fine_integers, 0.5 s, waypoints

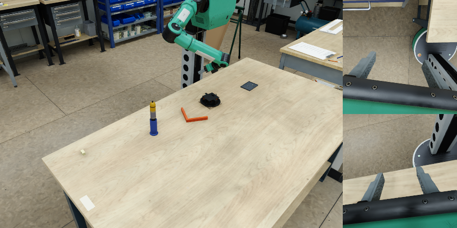R 313 -373 118, -77 1 -64, 2 100 -1, 64. L 336 474 407, 0 0 -100, -19 -98 0, 92. Base. Camera 1375 -1687 960, -59 56 -59, 69 73 0
31284,-37312,11796,-224,-22699,1,6422,33615,47428,40711,31236,-3021,16,9239,0,0,0

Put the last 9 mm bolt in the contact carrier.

38860,-30103,13283,-845,-22435,-276,4457,33695,47474,40665,31232,-3019,-2,9239,0,-3,-1
